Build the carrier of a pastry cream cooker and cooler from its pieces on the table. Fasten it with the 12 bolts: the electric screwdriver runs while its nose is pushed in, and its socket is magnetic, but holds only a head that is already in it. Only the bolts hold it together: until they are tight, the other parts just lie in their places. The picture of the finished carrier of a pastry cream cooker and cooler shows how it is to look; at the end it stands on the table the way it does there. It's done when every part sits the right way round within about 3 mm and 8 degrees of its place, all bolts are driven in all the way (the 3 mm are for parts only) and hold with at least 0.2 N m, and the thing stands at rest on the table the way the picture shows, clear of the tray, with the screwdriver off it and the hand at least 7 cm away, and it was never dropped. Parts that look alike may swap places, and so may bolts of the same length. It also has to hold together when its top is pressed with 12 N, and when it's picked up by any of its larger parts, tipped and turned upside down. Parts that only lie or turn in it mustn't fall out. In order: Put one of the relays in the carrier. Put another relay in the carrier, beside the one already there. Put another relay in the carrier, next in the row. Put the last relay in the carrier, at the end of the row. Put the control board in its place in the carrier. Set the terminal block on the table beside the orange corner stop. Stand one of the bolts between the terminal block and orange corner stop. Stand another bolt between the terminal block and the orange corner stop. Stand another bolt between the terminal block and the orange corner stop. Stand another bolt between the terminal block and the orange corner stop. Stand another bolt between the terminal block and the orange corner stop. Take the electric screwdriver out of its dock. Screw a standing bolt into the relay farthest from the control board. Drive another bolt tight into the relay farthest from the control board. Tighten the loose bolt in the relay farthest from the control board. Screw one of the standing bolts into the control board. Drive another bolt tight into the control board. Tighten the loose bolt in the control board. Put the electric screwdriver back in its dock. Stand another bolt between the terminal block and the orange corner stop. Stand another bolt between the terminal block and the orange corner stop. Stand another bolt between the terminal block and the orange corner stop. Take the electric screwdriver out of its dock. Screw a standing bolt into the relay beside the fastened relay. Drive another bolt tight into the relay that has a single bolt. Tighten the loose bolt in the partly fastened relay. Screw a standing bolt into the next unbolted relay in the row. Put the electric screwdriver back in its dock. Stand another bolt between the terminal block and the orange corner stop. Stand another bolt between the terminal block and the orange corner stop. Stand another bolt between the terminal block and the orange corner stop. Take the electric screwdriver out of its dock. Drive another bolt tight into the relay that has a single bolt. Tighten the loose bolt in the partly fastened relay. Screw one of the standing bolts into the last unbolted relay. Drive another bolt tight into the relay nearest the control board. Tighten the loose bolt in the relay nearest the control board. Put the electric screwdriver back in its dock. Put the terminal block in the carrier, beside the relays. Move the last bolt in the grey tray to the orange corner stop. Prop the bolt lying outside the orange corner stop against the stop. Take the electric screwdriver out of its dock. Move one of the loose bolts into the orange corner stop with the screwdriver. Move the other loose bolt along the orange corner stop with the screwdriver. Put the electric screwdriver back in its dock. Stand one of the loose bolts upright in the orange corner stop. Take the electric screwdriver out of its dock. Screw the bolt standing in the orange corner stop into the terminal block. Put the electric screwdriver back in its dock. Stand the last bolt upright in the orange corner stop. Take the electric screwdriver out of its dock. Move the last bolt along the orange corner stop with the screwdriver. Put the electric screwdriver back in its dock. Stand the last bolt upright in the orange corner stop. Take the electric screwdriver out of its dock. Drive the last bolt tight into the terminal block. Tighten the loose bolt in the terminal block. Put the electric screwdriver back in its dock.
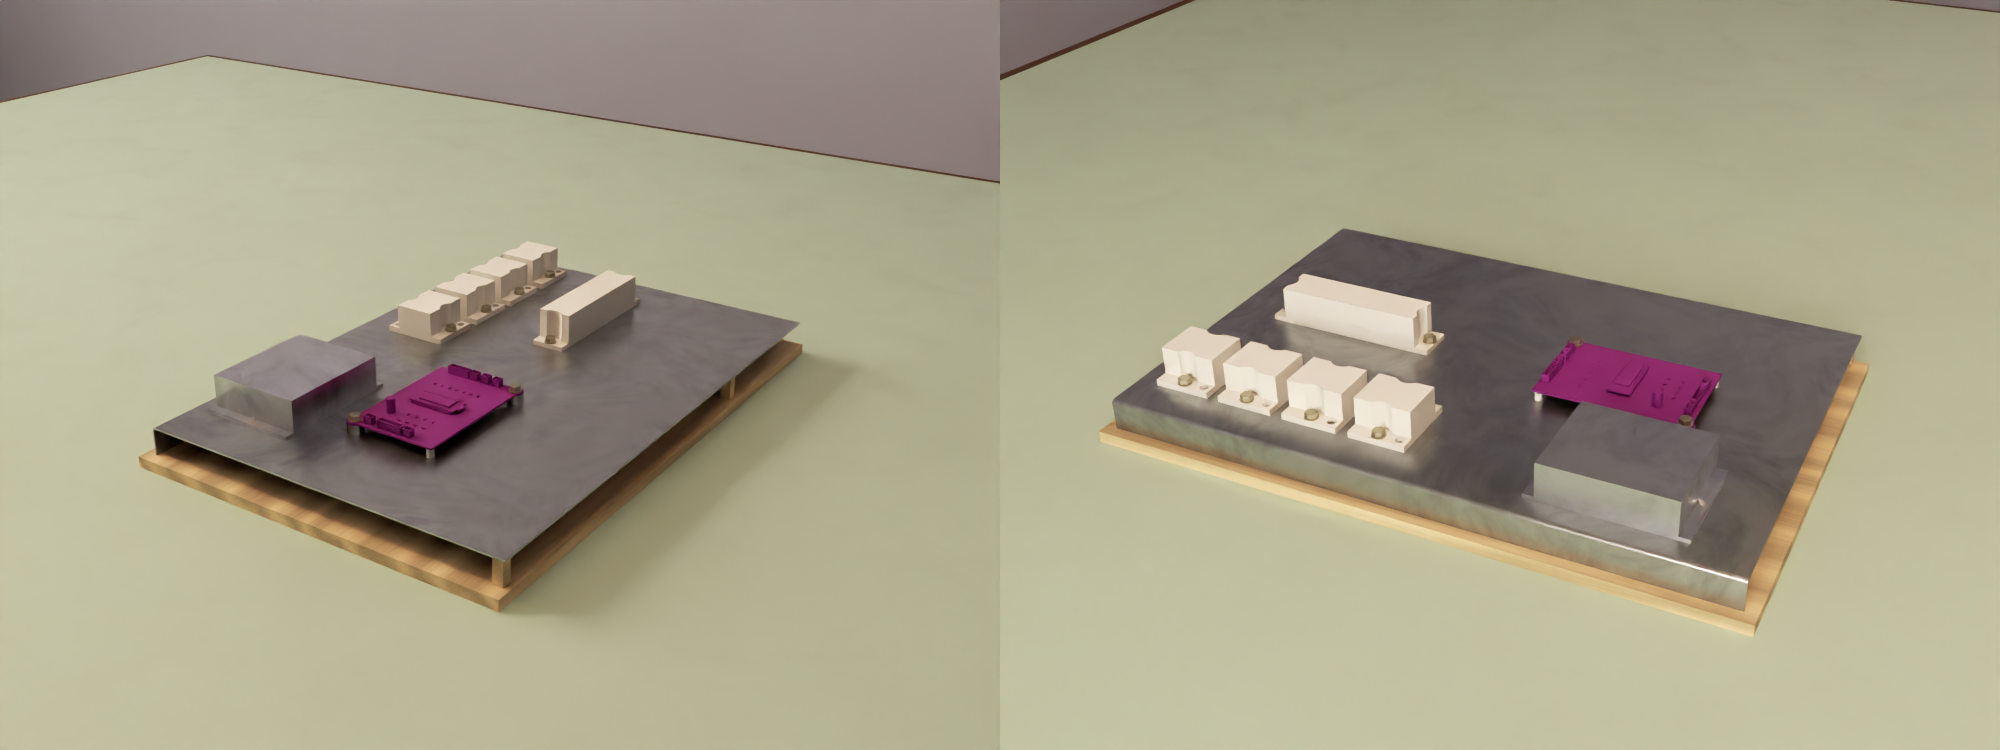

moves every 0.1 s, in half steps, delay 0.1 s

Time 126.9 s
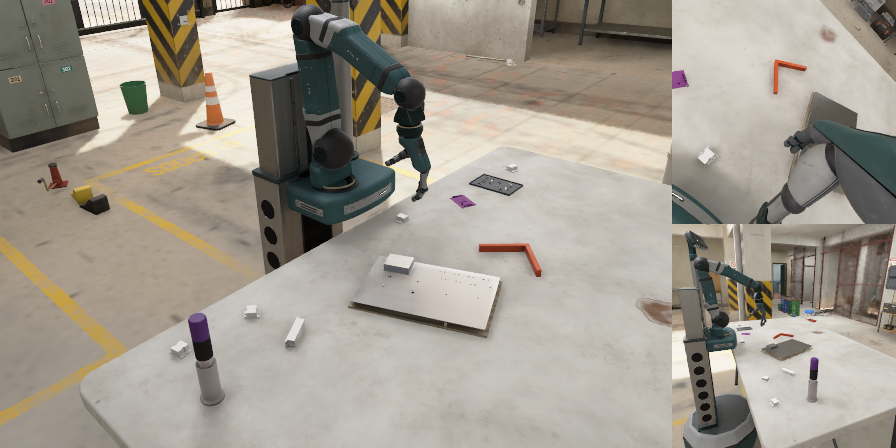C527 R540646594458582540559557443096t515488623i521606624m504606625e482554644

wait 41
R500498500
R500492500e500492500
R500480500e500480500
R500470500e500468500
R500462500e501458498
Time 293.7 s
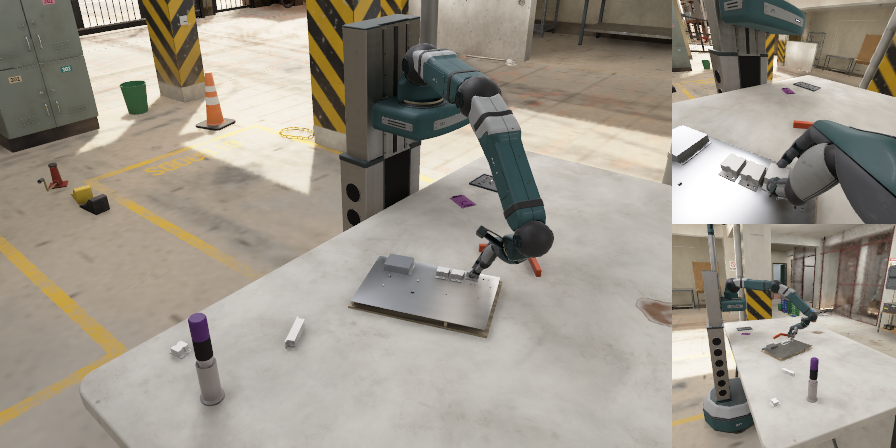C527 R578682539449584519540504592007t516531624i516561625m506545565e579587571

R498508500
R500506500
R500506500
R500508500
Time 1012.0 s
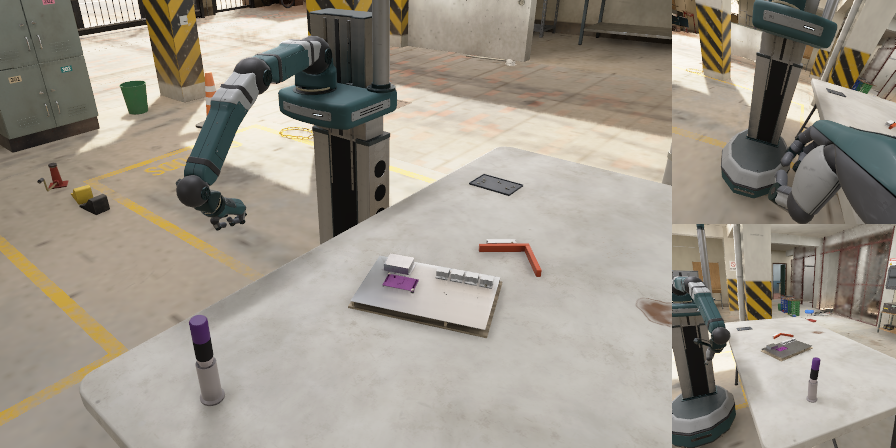C527 R423676594475590535581500558002t518535606i519559608m506544574e444582622

R498498503 B444500512
R497498505 B440499512
R498498503 B437499511
R495500504500502500500 B433499509
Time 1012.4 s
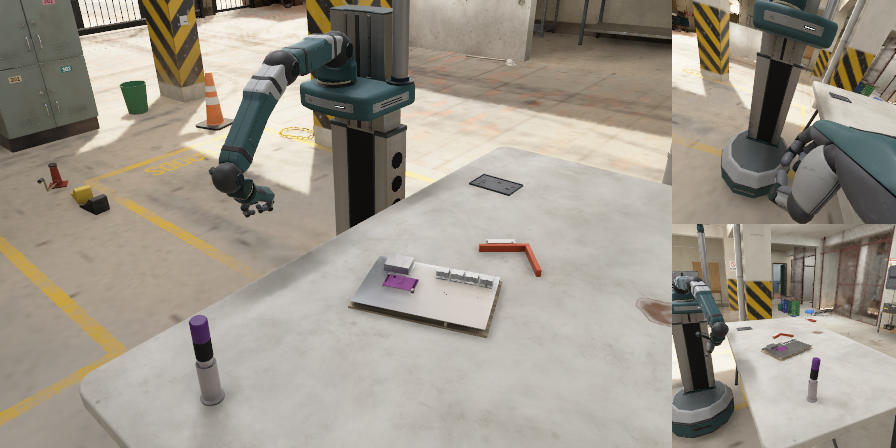C527 R443676614475590535581500559002t518535606i519559608m506544574e466581645

R493500505 B431498508
R493500505 B429498507
R495500504500502500500 B428498504
R492500505 B428498502
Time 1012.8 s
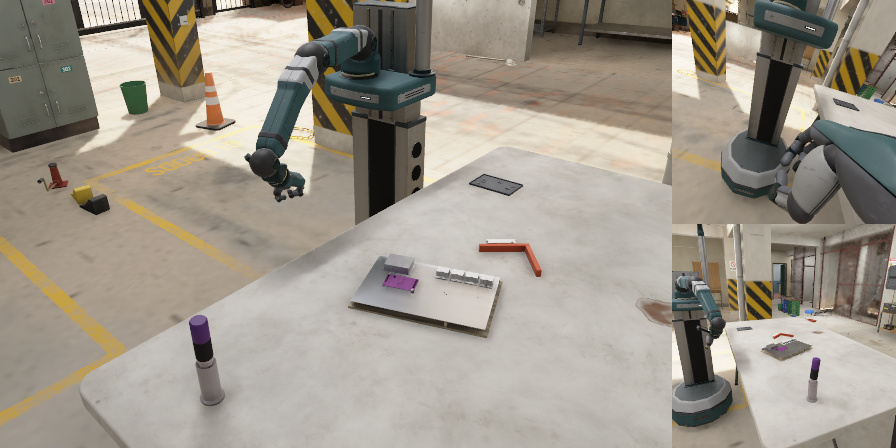C527 R461676634475591535581500559002t518535606i519559608m506544574e481581661

R492500505 B427498502
R495498504 B429498501
R496500502500502500500 B430498499
R493500503 B432498498
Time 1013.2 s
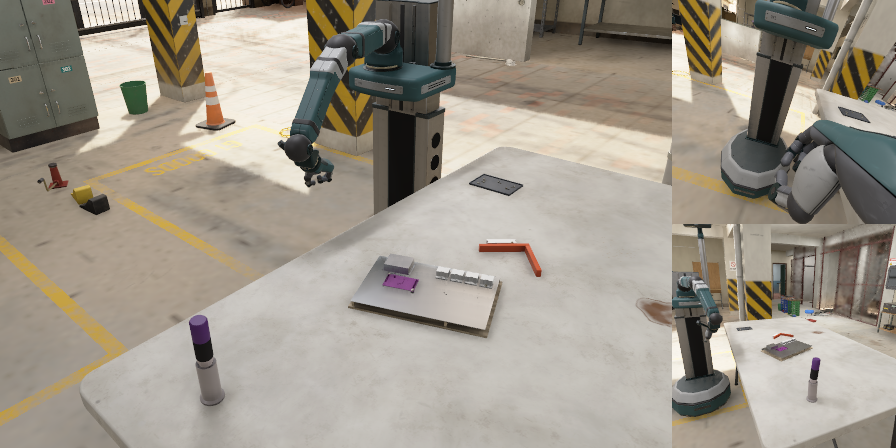C527 R482676658476591535581500558002t518535606i519559608m506544574e502581685

R493500503 B435499497
R495500501 B437499496
B442499497
B446499498
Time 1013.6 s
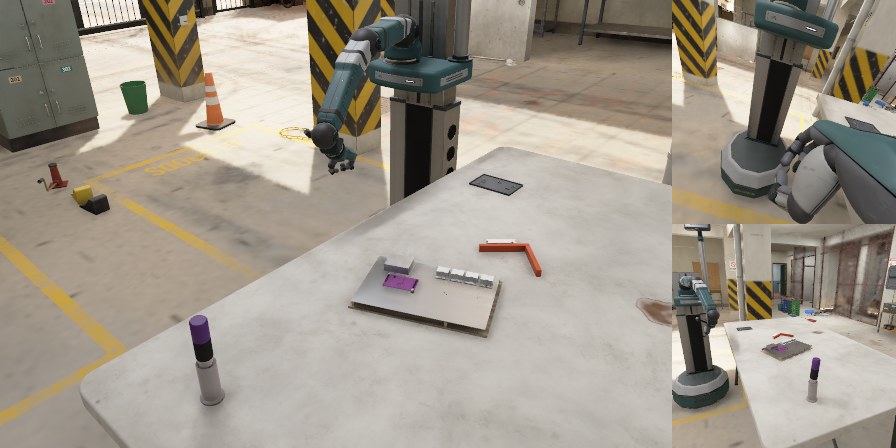C527 R501676682476591535582500558002t518535606i519559608m506544574e524581712

R501500498 B450499497
B456499497
B462499497
B468499498
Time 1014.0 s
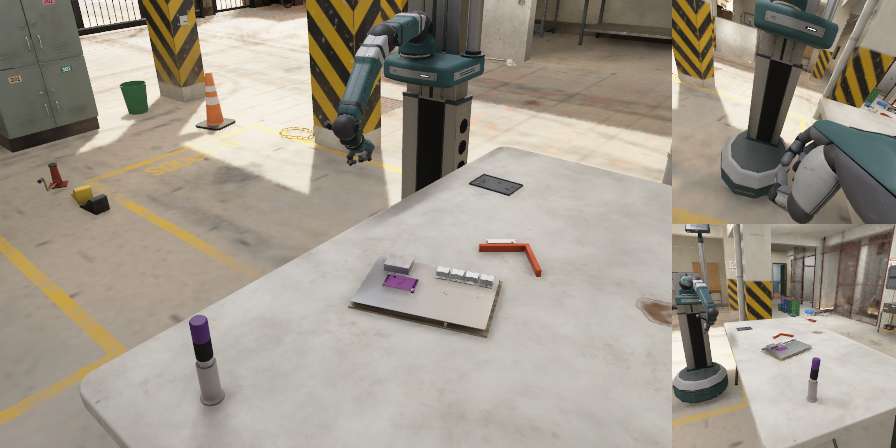C527 R513676696476591535582500558002t518535606i519559608m506544574e535581723

R498502499 B474499498
B480499497
B487499497
B494499498
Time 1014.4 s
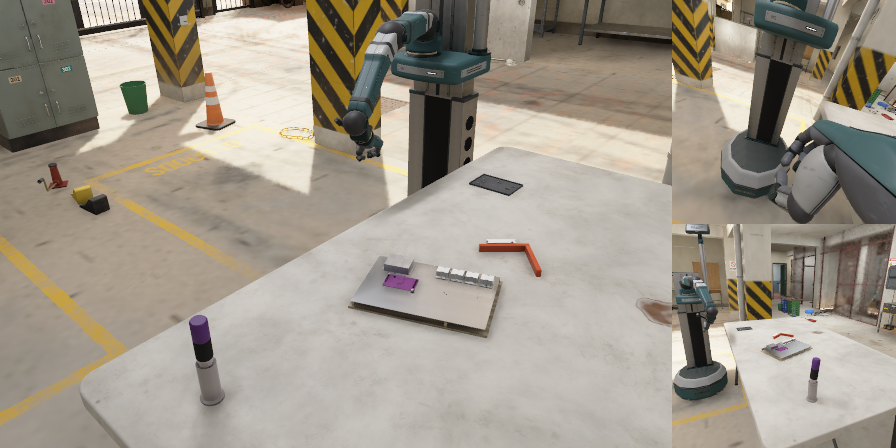C527 R520676704476591535582500557002t518535606i519559608m506544574e543581732

R502502497 B499499504
R512500491500496500500 B500499515
R531500483500492500500 B500499529
R543498479499490502500 B500499541
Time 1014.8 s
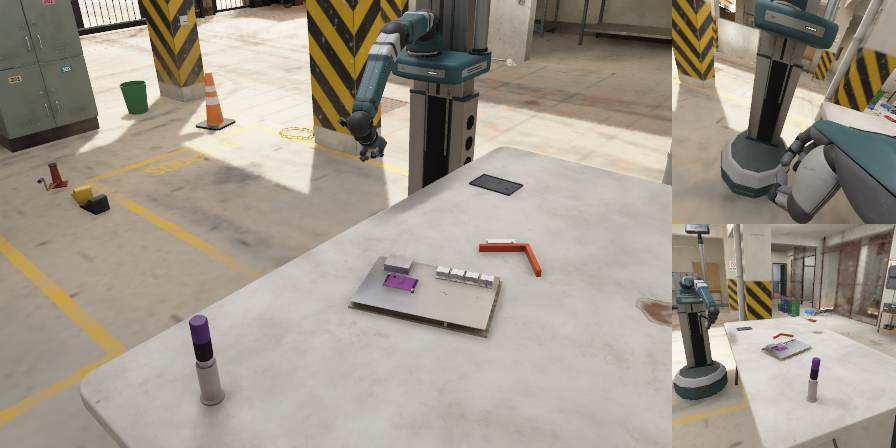C527 R525676701475591534579499561002t518535606i519559608m506544574e545581733

R545500479499490502500 B500499551
R541500482502490501500 B500499559
R537500488502492501500 B501499566
R533500491500492500500 B501499571
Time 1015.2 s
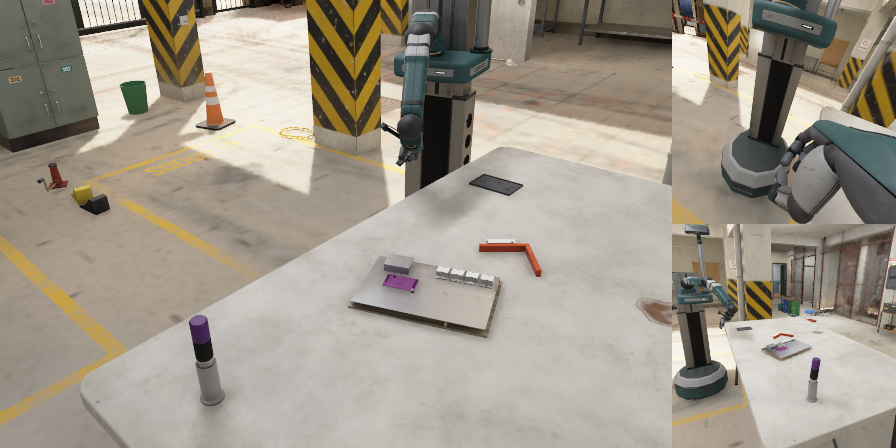C527 R559676688466590526561500579002t518535606i519559608m506544574e572582724

R527500495500494500500 B500499575
R521498499500494500500 B500499577
R513498500 B501499576
R502500499 B501499573
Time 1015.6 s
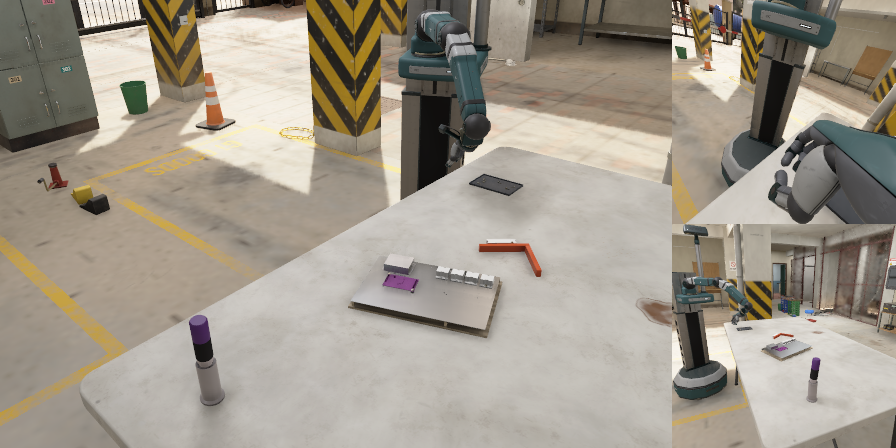C527 R596676685460590516537500593002t518535606i519559608m506544574e598582723

R492502498500502500500 B501499569
R486500499 B501499562
R476498497499504498500 B501499554
R469500495499506498500 B501499545
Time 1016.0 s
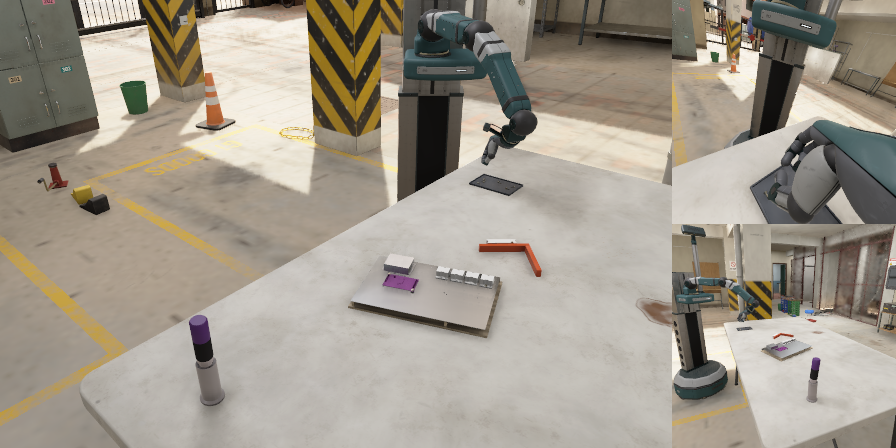C527 R617676687458590509522500598002t518535606i519559608m506544574e612582725

R462500492500508500500 B501499534
R458500491500510500500 B501499522
R454500489500510500500
R452500489500510500500
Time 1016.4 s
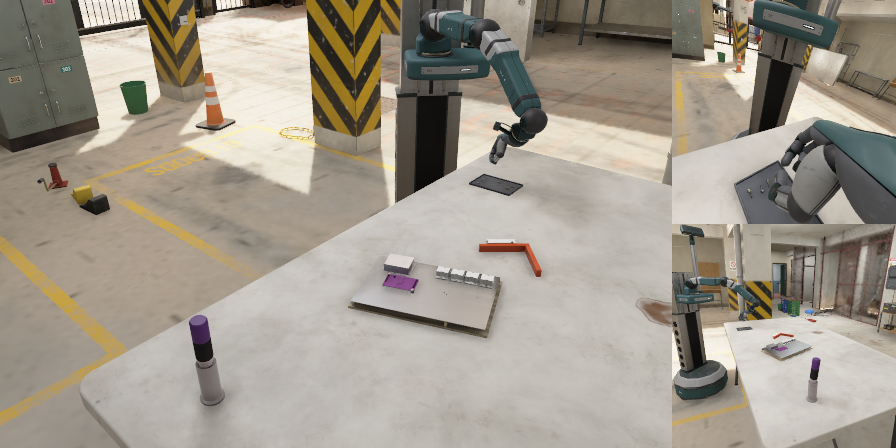C527 R621676688458591508519500598002t518535606i519559608m506544574e618581726

R459500493500510500500
R477500495
R491500499
hold
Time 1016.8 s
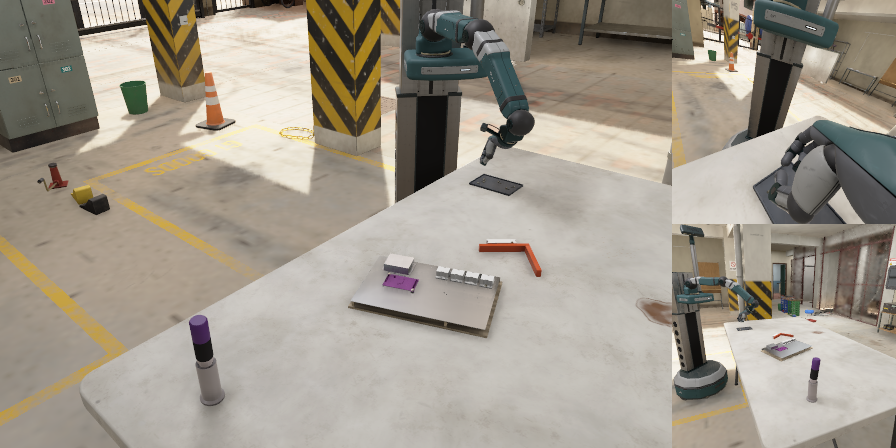C527 R614676686459591511525500597002t518535606i519559608m506544574e612581724

R500498500500500500500
hold
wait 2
B500500500
hold
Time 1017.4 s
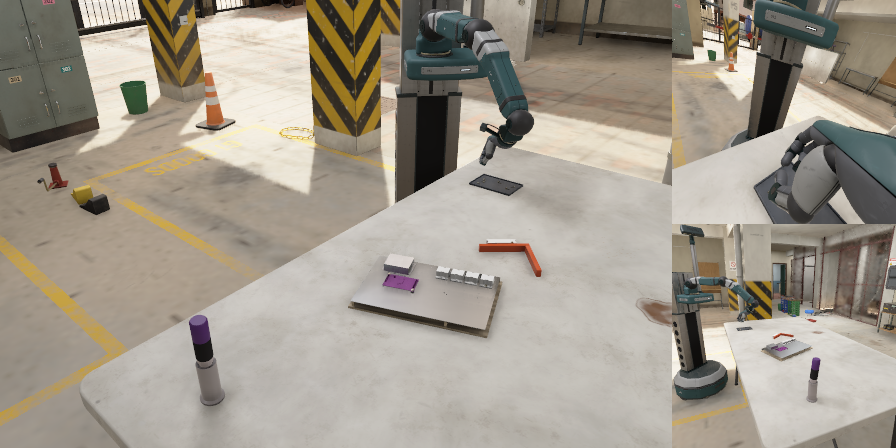C527 R613676686459591511525500597002t518535606i519559608m506544574e612581724

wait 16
R500504500
R505520496500498500500
R512536492499496498500
R516546490499496498500
R515546488499496498500
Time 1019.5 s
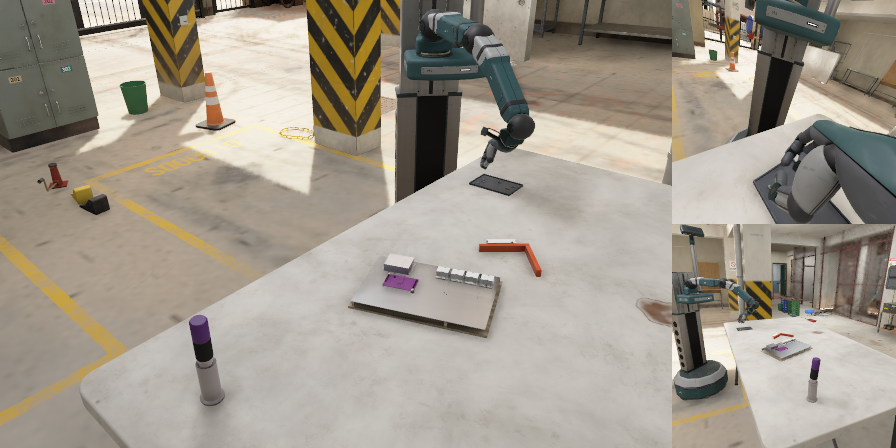C527 R615680685460591510524500597002t518535606i519559608m506544574e613586724

R512538492499496498500
R507528495
R504514499
hold
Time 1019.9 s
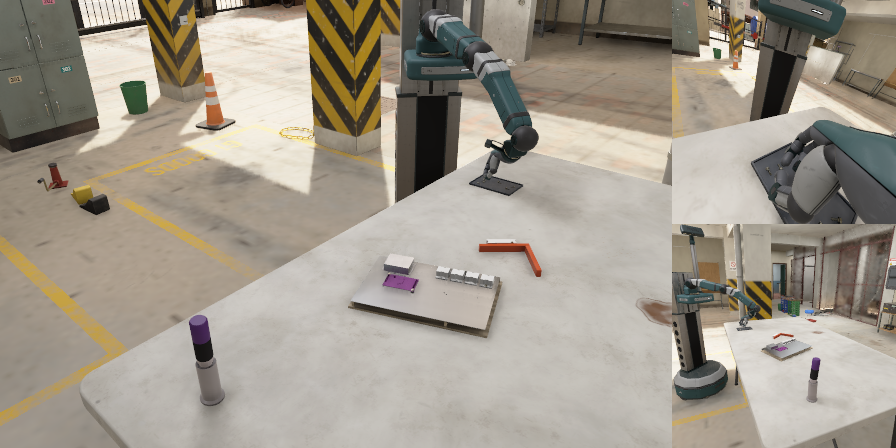C527 R617689684460591509522500598002t518535606i519559608m506544574e614600725

hold
hold
hold
hold
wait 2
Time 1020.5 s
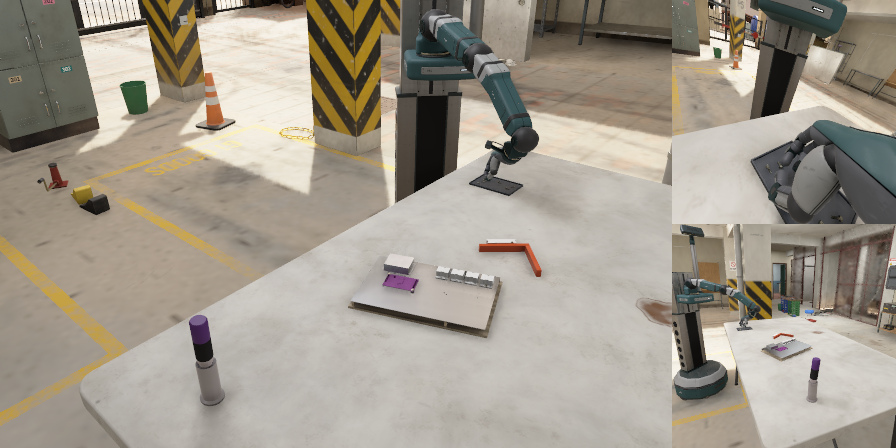C527 R617689684460591509521500598002t518535606i519559608m506544574e614600725

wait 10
R499502503
R491504510500502500500
R482508515
R482512515500504500500
R487516511
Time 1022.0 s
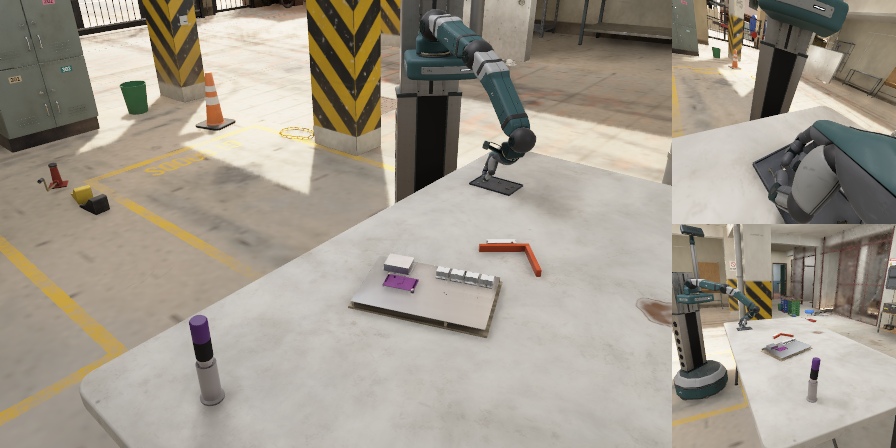C527 R615690686460591509523500597002t518535606i519559608m506544574e613596725

R493518505
R497518503
R499516503
R500514500
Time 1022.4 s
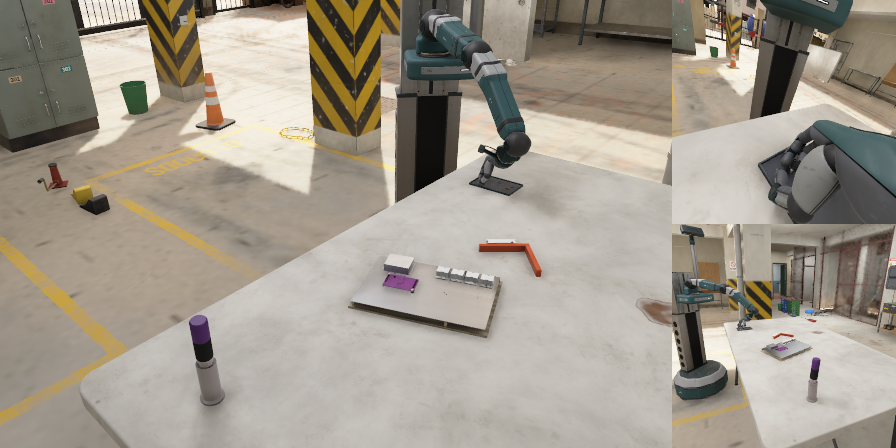C527 R614694687460591510524500597002t518535606i519559608m506544574e612598725

hold
hold
hold
hold
hold
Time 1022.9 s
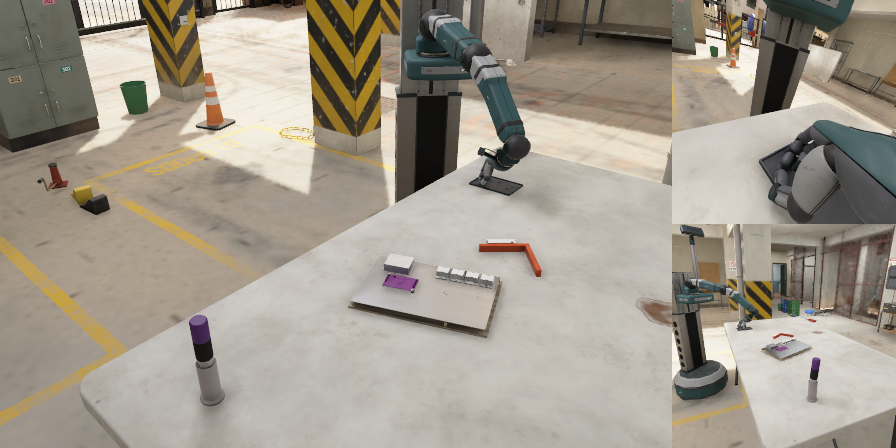C527 R614695687460591510524500597002t518535606i519559608m506544574e612600725

hold
Rt499499501
hold
hold
R500502500
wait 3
R500504500
hold
R500502500
hold
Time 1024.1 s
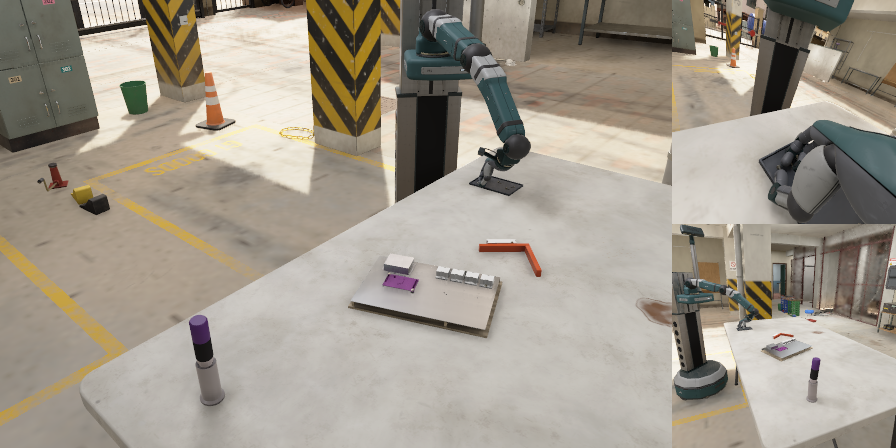C527 R614695687460591510524500597002t518535606i519559608m506544574e612600725

hold
hold
hold
hold
Rt498498501
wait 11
Rt499497501
hold
hold
Rt499502501i500495500
Rt500503501
Ri500495500
Rt500503500i500495500
hold
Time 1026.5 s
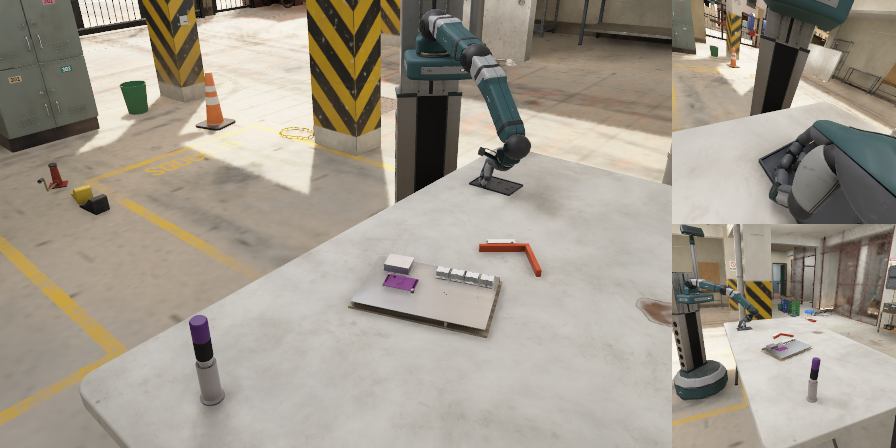C527 R614695687460591510524500597000t518537606i519555608m506544574e612600725

Rt500502500
Rt500503500i500498499
Rt500500499i501497498
Rt500500499m500500497
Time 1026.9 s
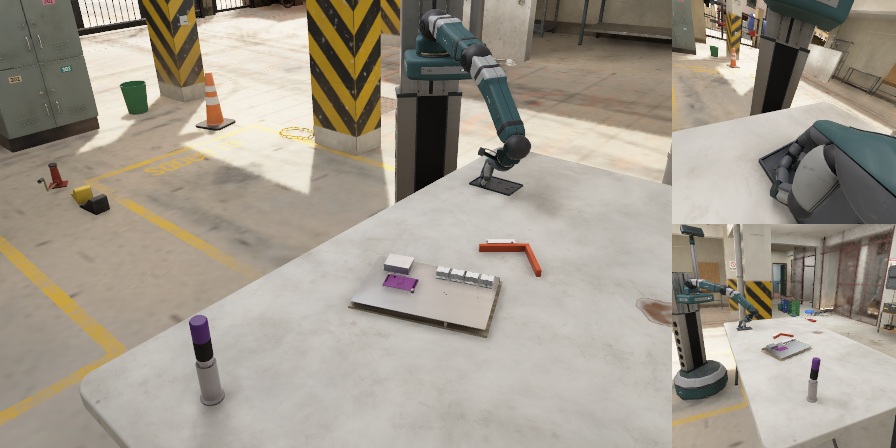C527 R614695687460591510524500597000t518539607i519552609m507543574e612600725

Rt500501499i501496498
R499498498i500497499m500500497
R499492498m500500497
R500488500
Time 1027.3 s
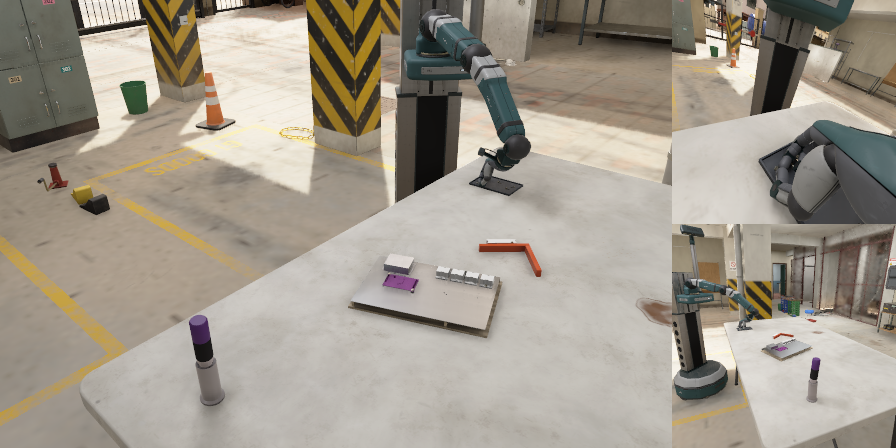C527 R614695687460591510524500597000t518538606i519551608m507544571e612600725

R498482501
R498478501
R497478499m500500499
R498482501
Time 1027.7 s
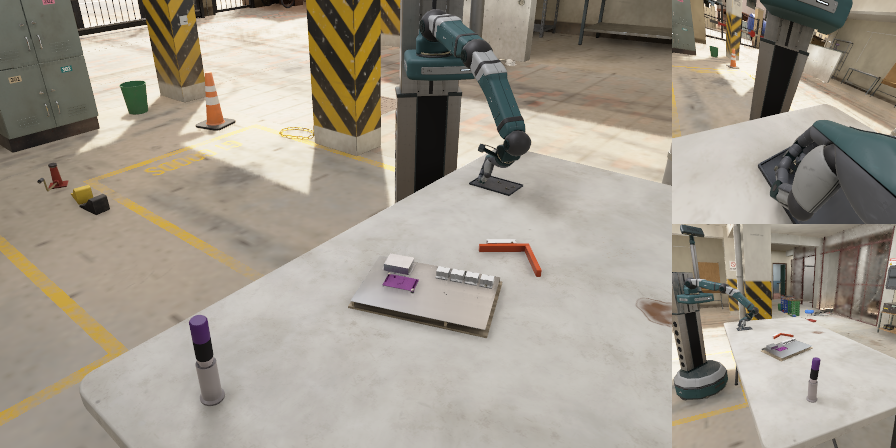C527 R614692687460591510524500597000t518538606i519551608m507544569e612596724

R500488500
hold
hold
hold
